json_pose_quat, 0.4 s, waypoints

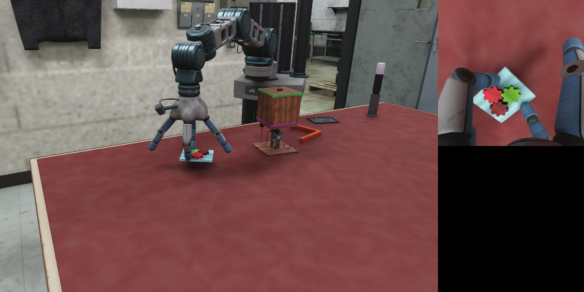R 751 -80 813, 1 0 -100, -97 -25 -1, 55, tips 0 -37 157, 110 0 149, 0 37 157, -110 0 149. Base. Camera 1598 253 1169, -90 -26 -36, -29 96 2
{"arm": {"position": [0.751, -0.080, 0.813], "rotation": [0.003, -0.792, 0.611, -0.002], "gripper": 0.055, "thumb": [0.000, -0.037, 0.157], "index": [0.110, 0.000, 0.149], "middle": [0.000, 0.037, 0.157], "ring": [-0.110, 0.000, 0.149]}, "base": [0.000, 0.000, 0.000]}

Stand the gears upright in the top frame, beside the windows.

{"arm": {"position": [0.751, -0.079, 0.815], "rotation": [0.003, -0.791, 0.611, -0.001], "gripper": 0.041, "thumb": [0.000, -0.024, 0.152], "index": [0.105, 0.000, 0.152], "middle": [0.000, 0.015, 0.149], "ring": [-0.105, 0.000, 0.152]}}
